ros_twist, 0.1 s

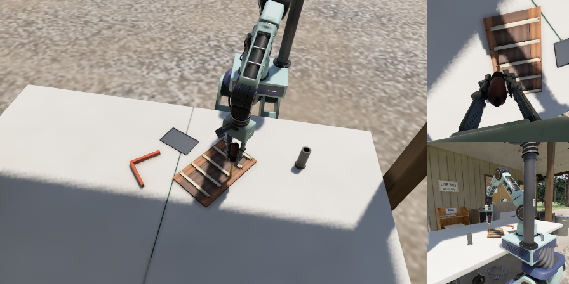R 562 -39 147, 3 -1 -100, -50 -87 -1, 30. Base. Camera 1290 -49 1035, -66 -6 -75, -15 99 5

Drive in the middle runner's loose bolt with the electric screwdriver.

twist: {linear: {x: 0.000, y: 0.000, z: 0.000}, angular: {x: 0.00, y: 0.00, z: 0.00}}
gripper: {position: 0.001}
cmd_vel: {linear: {x: 0.000, y: 0.000}, angular: {z: 0.00}}
